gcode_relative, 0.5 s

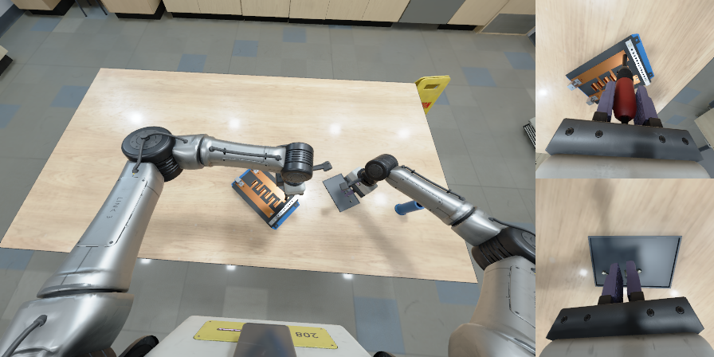R 446 -306 48, -18 25 -95, 80 60 0, 10. L 406 -58 185, 0 -1 -100, -99 -15 0, 30. Base. Camera 216 3 735, 36 2 -93, 5 -100 0

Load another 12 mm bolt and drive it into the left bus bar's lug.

T2 G91 G1 X0.0 Y0.0 Z0.0 A0.0 B0.0 C0.0 S0.0
